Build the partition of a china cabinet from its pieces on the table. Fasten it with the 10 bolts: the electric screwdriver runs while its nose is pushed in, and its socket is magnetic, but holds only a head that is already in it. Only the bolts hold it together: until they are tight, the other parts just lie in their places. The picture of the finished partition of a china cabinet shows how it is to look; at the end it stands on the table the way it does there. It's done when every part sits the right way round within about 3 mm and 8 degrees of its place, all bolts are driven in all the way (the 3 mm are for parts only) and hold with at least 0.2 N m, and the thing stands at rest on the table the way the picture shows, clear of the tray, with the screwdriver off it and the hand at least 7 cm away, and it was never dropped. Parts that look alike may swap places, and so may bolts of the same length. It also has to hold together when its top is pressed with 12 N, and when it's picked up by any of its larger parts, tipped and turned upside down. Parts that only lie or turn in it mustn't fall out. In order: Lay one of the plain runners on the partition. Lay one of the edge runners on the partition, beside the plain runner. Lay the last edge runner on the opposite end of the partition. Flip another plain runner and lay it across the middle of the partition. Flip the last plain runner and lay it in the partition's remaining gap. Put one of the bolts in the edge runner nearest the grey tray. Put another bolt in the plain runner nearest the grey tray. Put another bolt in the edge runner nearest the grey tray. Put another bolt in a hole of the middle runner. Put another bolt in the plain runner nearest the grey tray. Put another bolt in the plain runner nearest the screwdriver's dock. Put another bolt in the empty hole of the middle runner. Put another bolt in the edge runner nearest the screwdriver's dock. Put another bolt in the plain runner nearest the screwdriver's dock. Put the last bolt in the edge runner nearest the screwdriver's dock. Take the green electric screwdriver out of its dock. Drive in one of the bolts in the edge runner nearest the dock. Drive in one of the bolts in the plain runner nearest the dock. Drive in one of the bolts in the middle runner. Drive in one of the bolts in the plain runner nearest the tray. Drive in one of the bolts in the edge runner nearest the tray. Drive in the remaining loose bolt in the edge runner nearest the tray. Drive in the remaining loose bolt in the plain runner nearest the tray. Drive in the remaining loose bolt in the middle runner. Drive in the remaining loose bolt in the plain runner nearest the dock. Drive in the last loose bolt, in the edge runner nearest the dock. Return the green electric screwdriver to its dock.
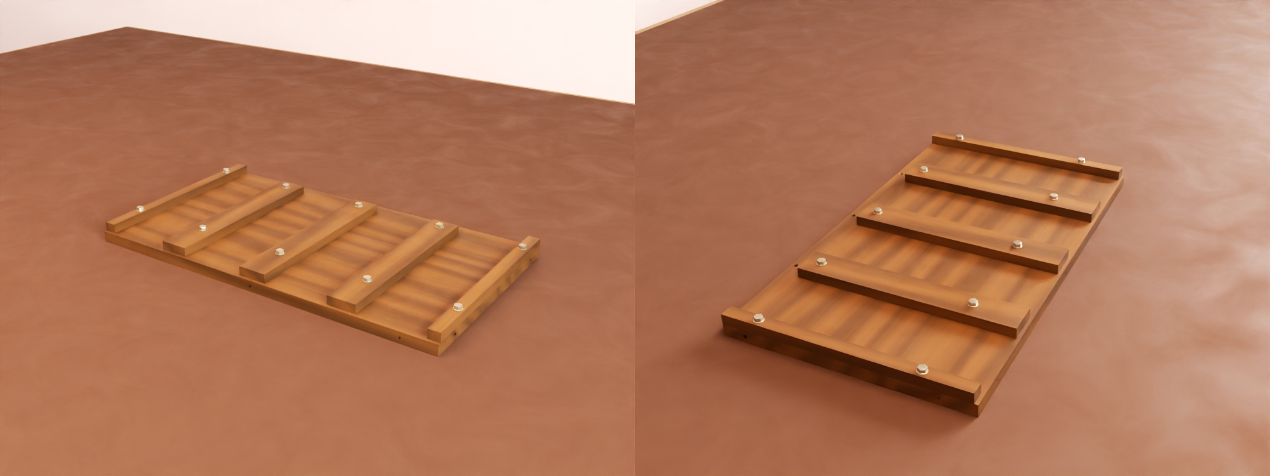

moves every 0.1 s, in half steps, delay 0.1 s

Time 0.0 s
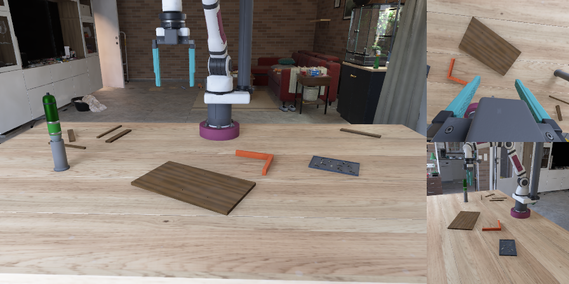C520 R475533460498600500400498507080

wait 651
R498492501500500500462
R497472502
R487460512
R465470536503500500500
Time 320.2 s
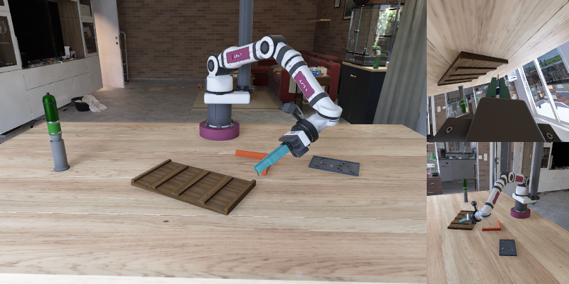C520 R526581428421548463521464409006

R452512459519490526500
R453514460517492522500
R459522468514494519500
R470528477509494516500
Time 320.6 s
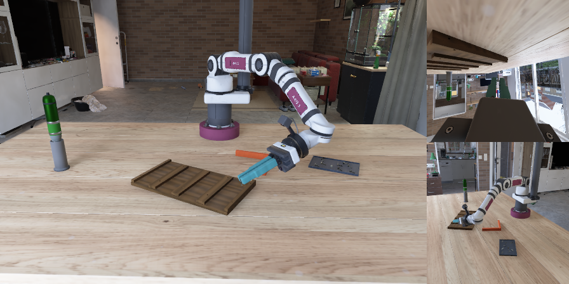C520 R515583419415538463533484407006

R484530485
R495528494500498503500
R500522497
R502512499
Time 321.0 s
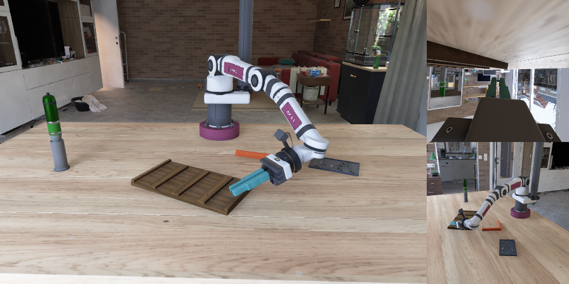C520 R510590415413532463537493407006

R500506500
hold
hold
hold
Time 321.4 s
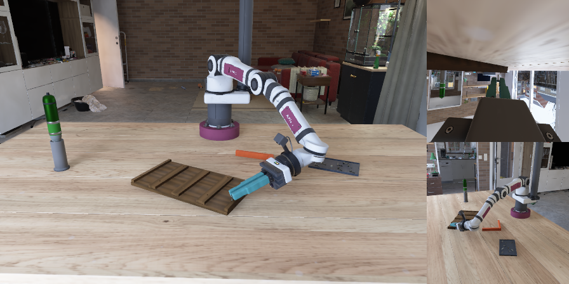C520 R510591415413532463537493407006

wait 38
R500502500
R500506500
R500506500
R500506500
R500506500
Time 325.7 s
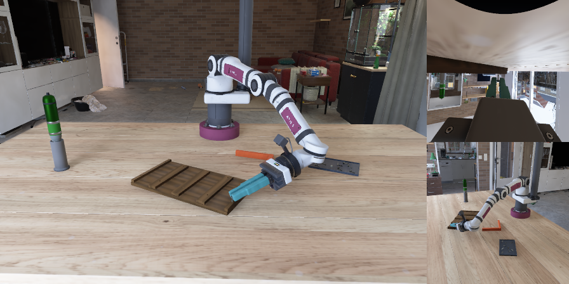C520 R510592415413532463537493407006

hold
hold
hold
hold
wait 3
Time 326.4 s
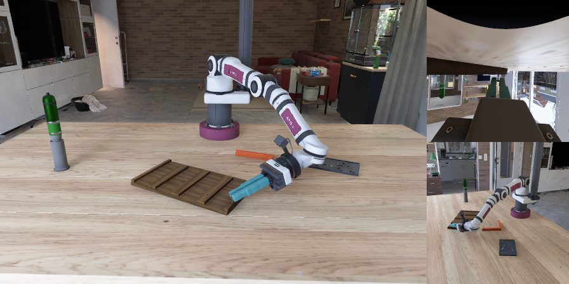C520 R510592415413531463537493407006

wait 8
R498504501
R498502501
R498502504500500500500
hold
R498504501
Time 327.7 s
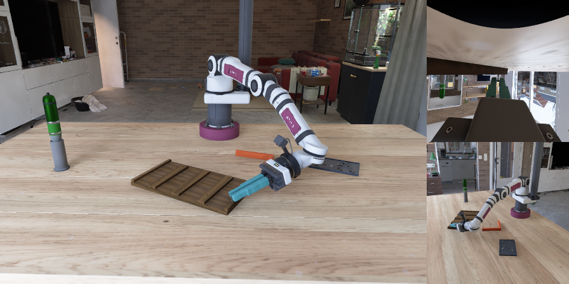C520 R510593415413531462537493407006

hold
hold
hold
hold
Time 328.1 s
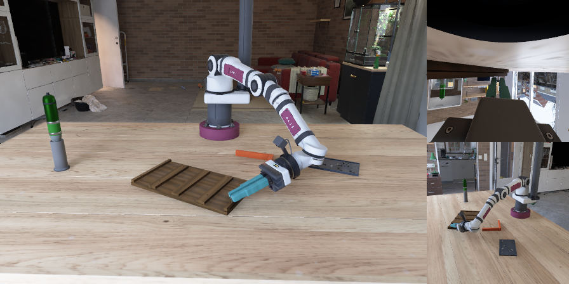C520 R509593415413531463537493407006

hold
hold
hold
hold
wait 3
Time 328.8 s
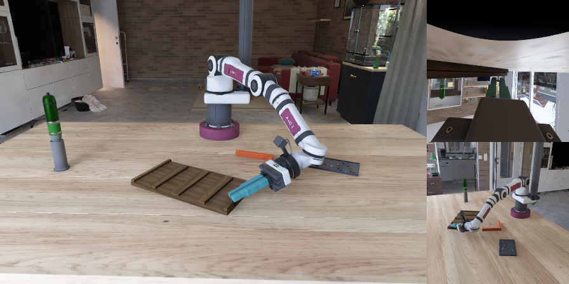C520 R509593415413531463537493407006

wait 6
R500502500
R502504499
hold
R500502500
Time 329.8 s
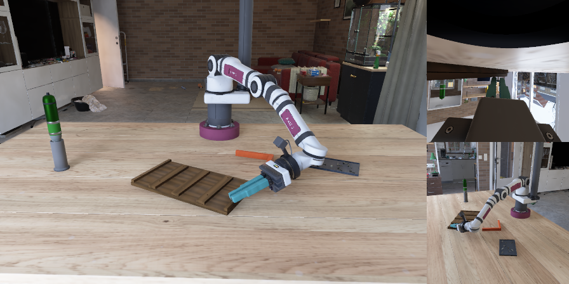C520 R510594415413531463537493407006

hold
R500502500500500500509
hold
hold
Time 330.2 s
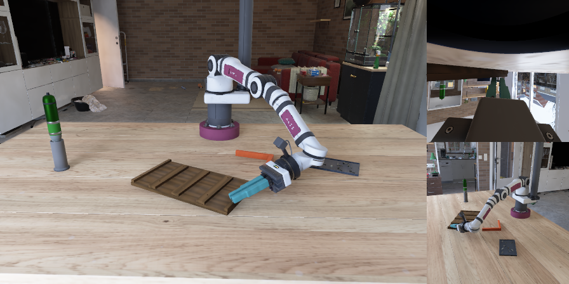C520 R510594415413531463537493407008

hold
hold
hold
hold
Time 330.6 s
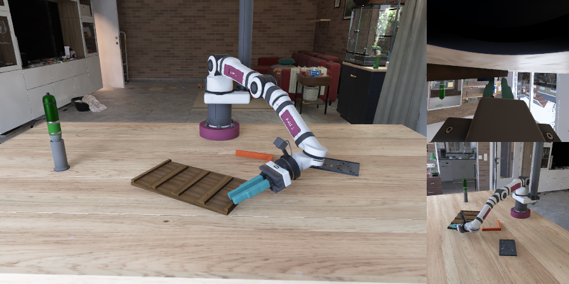C520 R510594415413531463537493407015

hold
hold
hold
hold
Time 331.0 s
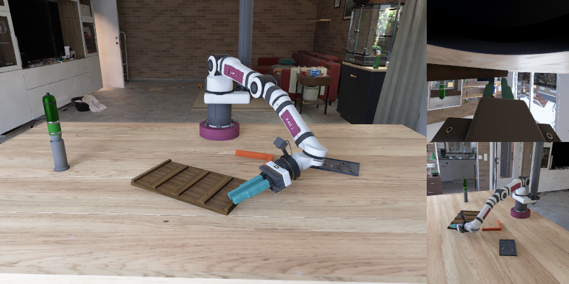C520 R510594415413531463537493407015

hold
hold
hold
hold
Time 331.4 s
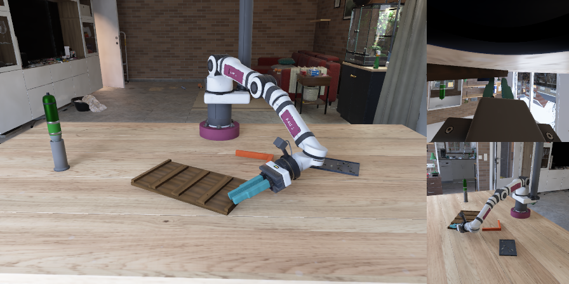C520 R510594415413531463537493407015

hold
hold
hold
hold
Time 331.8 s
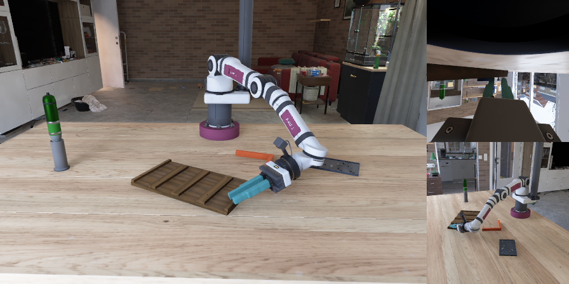C520 R510594415413531463537493407015

hold
hold
hold
hold
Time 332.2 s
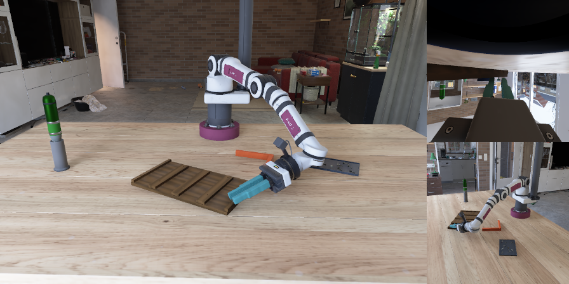C520 R510594415413531463537493407015

hold
hold
hold
hold
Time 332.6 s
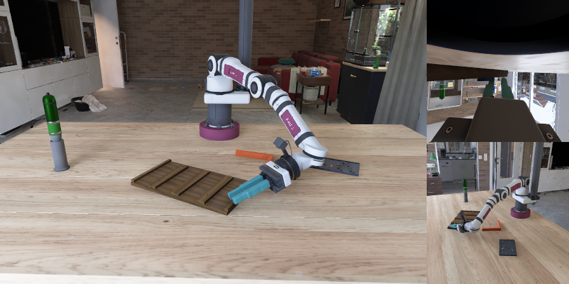C520 R510594415413531463537493407015

hold
hold
hold
hold
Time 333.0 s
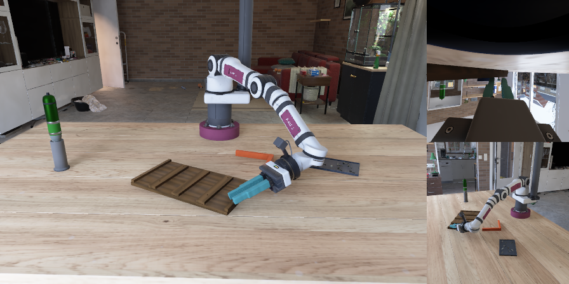C520 R510594415413531463537493407015

hold
hold
hold
hold
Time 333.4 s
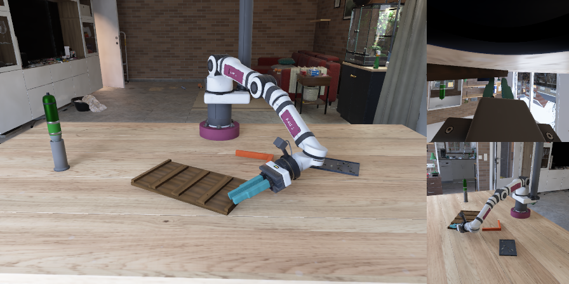C520 R510594415413531463537493407015

hold
hold
hold
hold
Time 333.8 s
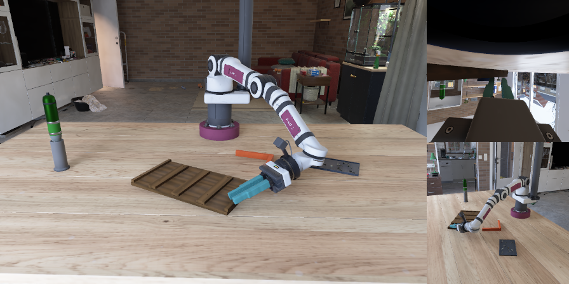C520 R510594415413531463537493407015

hold
hold
hold
hold
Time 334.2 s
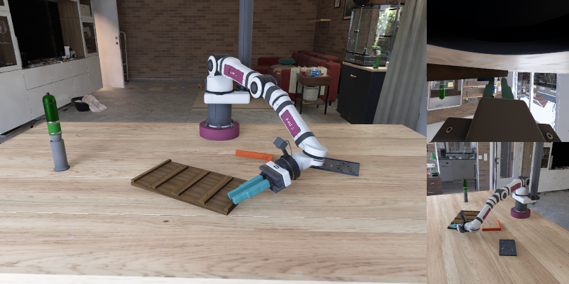C520 R510594415413531463537493407015

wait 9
R500498500500500500497
R501482502
R504460502500500497507
R524448512497500490500
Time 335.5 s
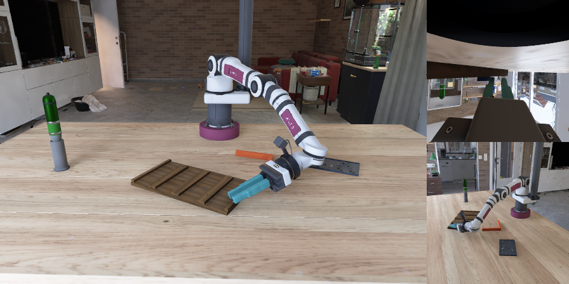C520 R510592415413531462537492408012

R551448524494500479500
R566460535491504472500
R571474542488506467500
R571486542486508465500
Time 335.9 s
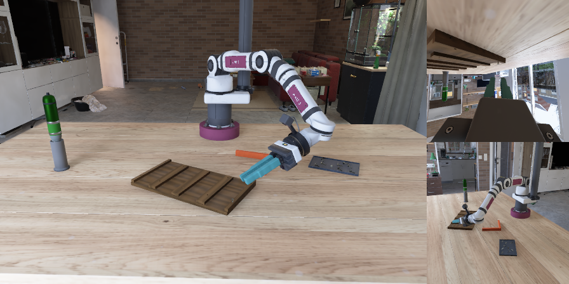C520 R517583419417539461537486408012

R568492541488510464500
R566496541488512464500
R562496539488514464500
R558498537489514466500
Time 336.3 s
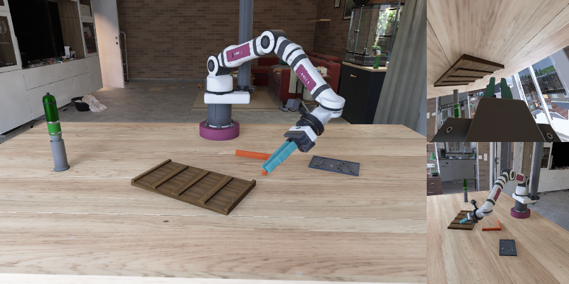C520 R534580429428557460524466409012

R558500537489516466500
R555502534489518466500
R554502532492518466500
R552500533492520466500
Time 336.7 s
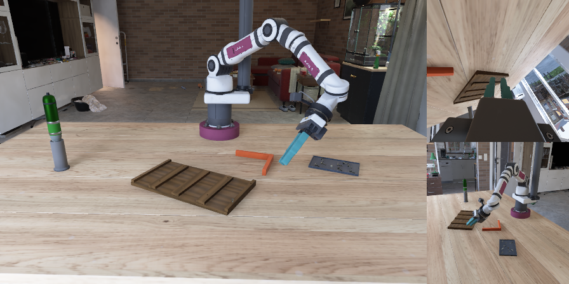C520 R544580436439569461507456411012

R551500532493522468500
R551502532493522468500
R550504530493522468500
R549506528494522469500
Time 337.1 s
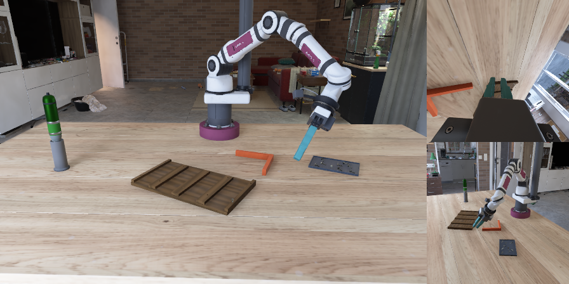C520 R557580444453581465480451415012

R548508527497524470500
R546506528497526470500
R546506528497526470500
R548508527498526471500
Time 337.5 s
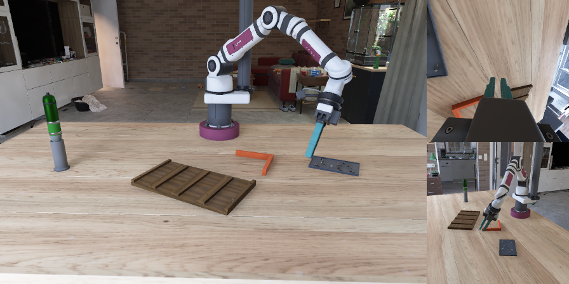C520 R567582450466589469455455423012

R550508527501526472500
R550508527501526472500
R549510526501528472500
R548510527502528473500
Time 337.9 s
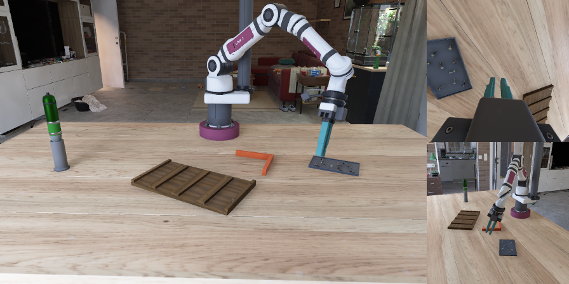C520 R578583456479594473432467434012

R547510530504528475500
R546512531504528475500
R544514529505528476500
R543516528506528478500
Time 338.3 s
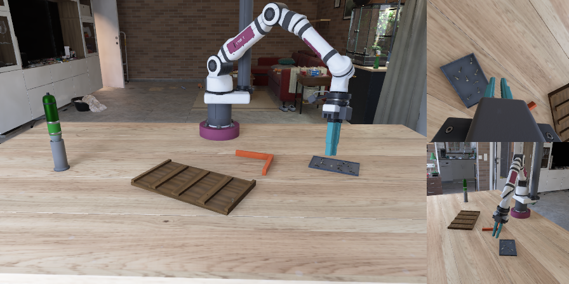C520 R589586462492597478415482450012

R539520526506524481500
R531526522505520484500
R522534516504516489500
R514534509502508493500
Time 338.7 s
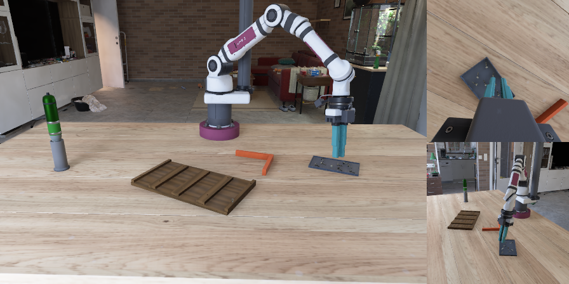C520 R597590468502598482406496467012

R506530505
R501520504
hold
hold
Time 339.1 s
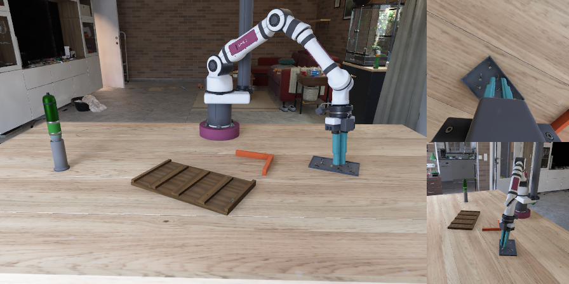C520 R599596469504598483404499470012

hold
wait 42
R500506500
R500516500
R502518499
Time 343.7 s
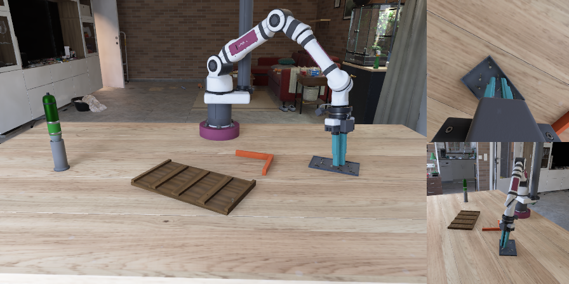C520 R599597469504598483405499470012

R502516499
R500510500
hold
hold
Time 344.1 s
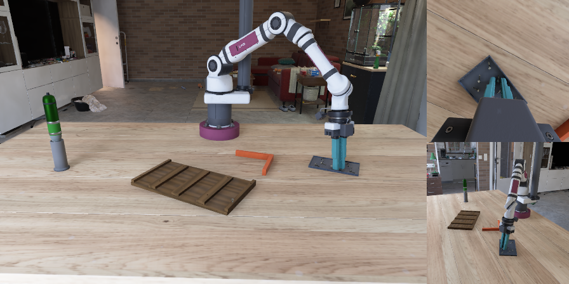C520 R599600469504598483405499470012

R498502501500500500497
hold
hold
R500502500500500500497
hold
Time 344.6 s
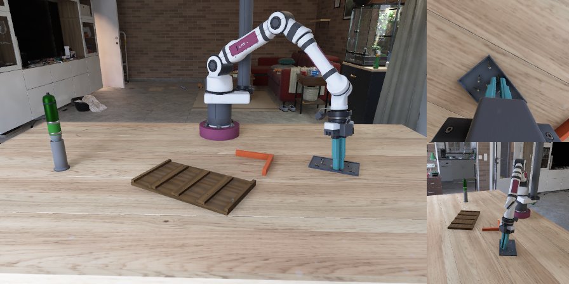C520 R599600469505598483405499470008

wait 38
R499498498500500500497
R498480497
R492458493500496503500
R474448485498488511500
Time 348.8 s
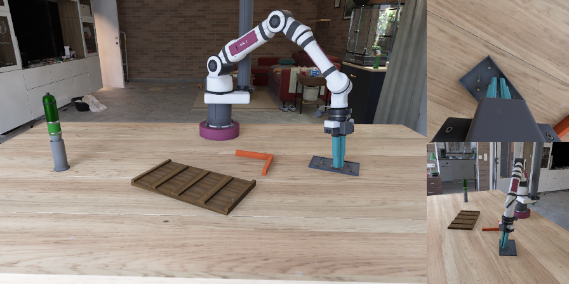C520 R598597469504598483405499470006

R453450478498480517500
R442462473497476522500
R437476470496474525500
R436484471498472527500
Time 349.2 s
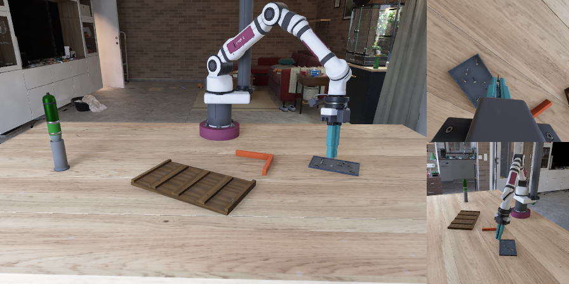C520 R590588465496598481410489458006

R435486474498472527500
R436488475500474527500
R436490475500474527500
R436490475502474529500
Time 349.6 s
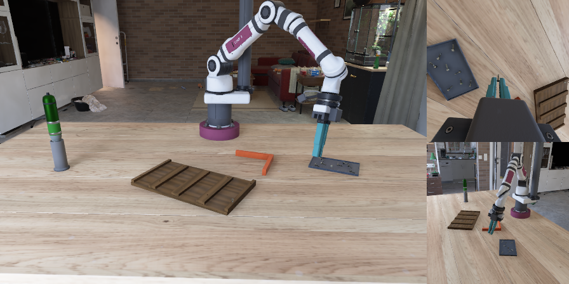C520 R576585459483596478424473441006

R436490475502476529500
R439490476503476530500
R439492476504476529500
R439492476506476531500
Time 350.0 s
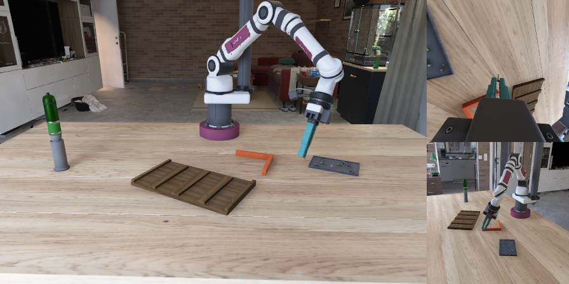C520 R561583453466591475446459426006

R440492477507478530500
R444492475507478530500
R442494473507478530500
R444496475508480531500
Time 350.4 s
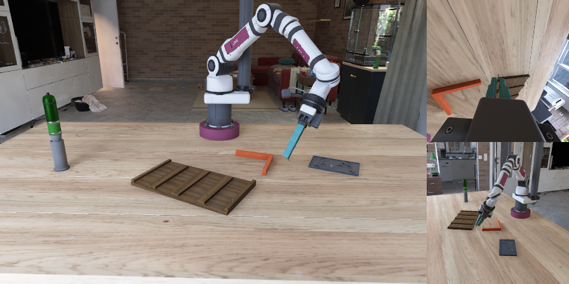C520 R548581447452584472468454417006

R442496476510480533500
R441496474511482532500
R441496474513482530500
R441500474513484530500
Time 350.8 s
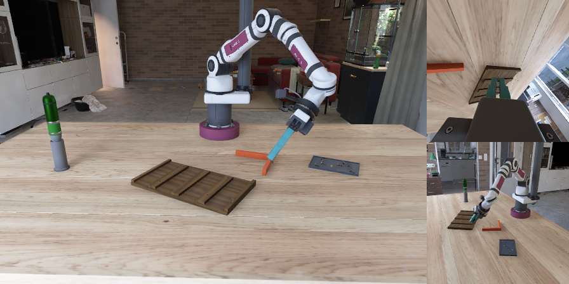C520 R537580443440575471488456411006

R441502472513484530500
R440502470514486532500
R437502470515486534500
R437506470515488534500
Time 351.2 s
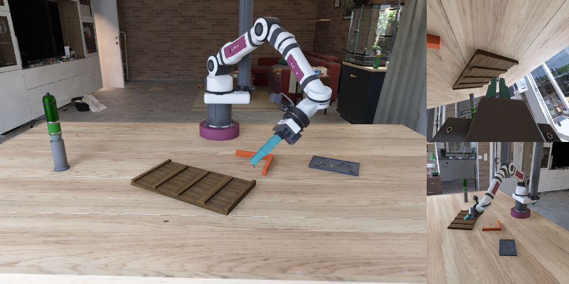C520 R522580436426561471509467406006

R436508471516488531500
R433508470516490531500
R431510472516492531500
R434512475514494529500
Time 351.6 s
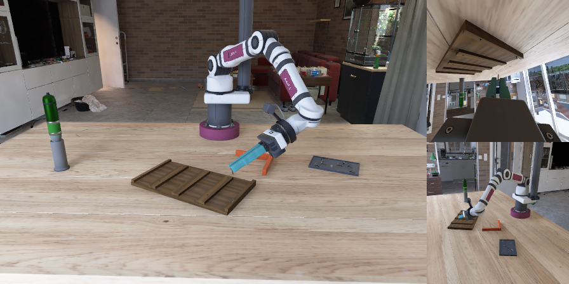C520 R510581430417549472521480404006

R440516477514496525500
R450524483511498522500
R460530487508498517500
R478532491504498509500
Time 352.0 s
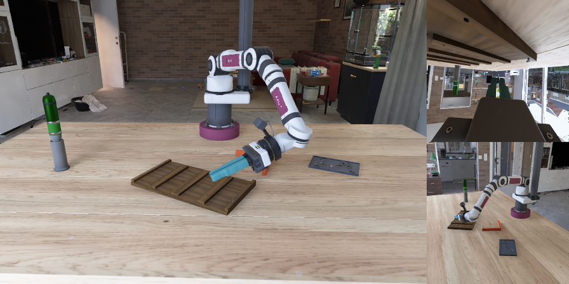C520 R496585425410534474526496403006

R492530496
R499522498
R502514499
hold
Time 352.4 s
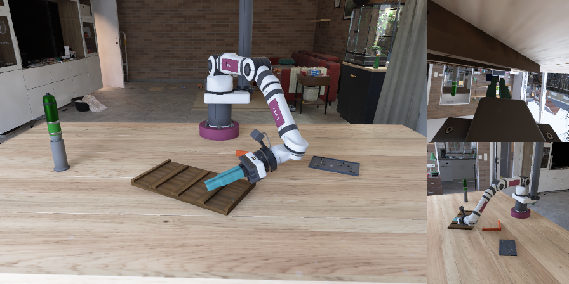C520 R494590424409532474526498404006

R500502500
hold
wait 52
R500502500
R498506501
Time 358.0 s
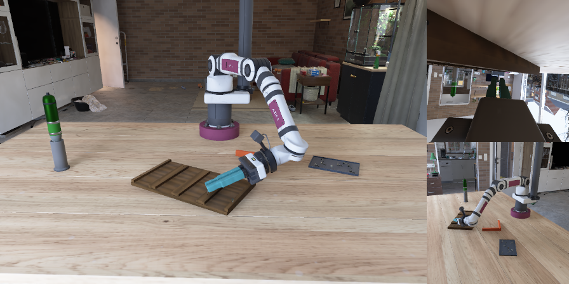C520 R495591424409532474527498404006

R498508501
R500506500
R500506500
R500506500
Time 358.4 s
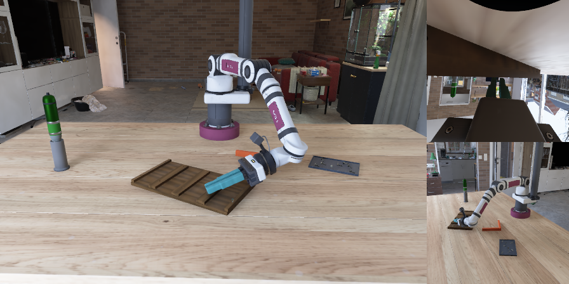C520 R494592424409532474527498404006

hold
hold
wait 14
R500502500
R499504498
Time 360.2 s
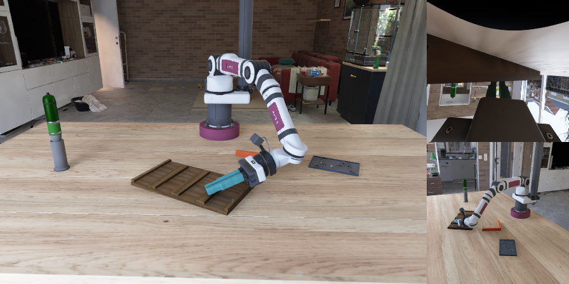C520 R494593424409532474527498404006

R499504498
R500504500
hold
R500500500500500500509
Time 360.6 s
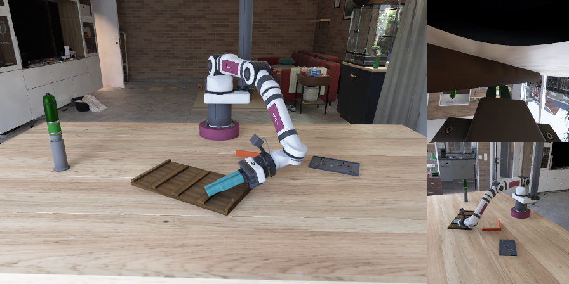C520 R494594424409532474527498404006

hold
hold
hold
hold
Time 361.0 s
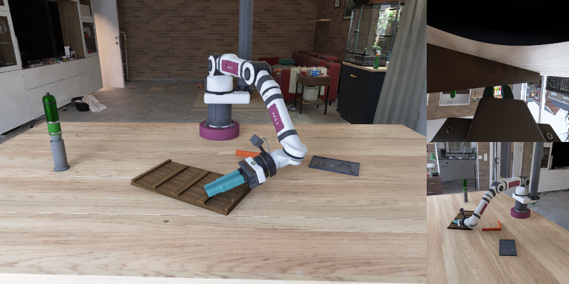C520 R494594424409532474527498404015

hold
hold
hold
hold
